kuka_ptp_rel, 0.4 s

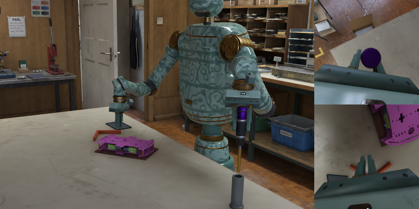R joints 28 23 -31 100 77 -128 141, 450 -193 76, 8 4 -100, 88 47 9, 9. L joints 15 43 37 103 68 -129 67, 389 658 280, 35 41 -84, 77 -64 0, 32. Torso joints 365. Base. Camera 1194 1558 626, -47 -85 -23, -88 48 1

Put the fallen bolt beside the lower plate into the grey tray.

R: PTP_REL {A1 5.33, A2 -7.82, A3 -5.46, A4 -9.09, A5 -0.17, A6 -3.95, A7 4.03}
R: GRIP(9.4)
L: PTP_REL {A1 -0.01, A2 -0.02, A3 0.01, A4 0.11, A5 0.06, A6 -0.12, A7 0.10}
L: GRIP(0.0)
